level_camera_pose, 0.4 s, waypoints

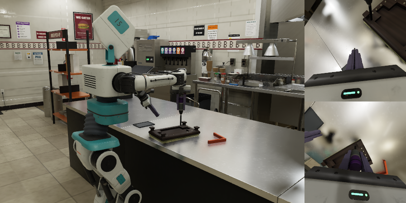R 208 424 1815, 0 100 0, 99 0 -15, 33. L 36 492 1893, 54 79 28, 6 29 -95, 2. Base. Camera 588, 0 20 98, 100 0 0
R552606704500600500599500485033 L509623723554579528506529405002 B500500500

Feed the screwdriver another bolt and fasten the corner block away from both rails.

R552607704499600500599501486000 L512621719561577519476540411000 B501500500
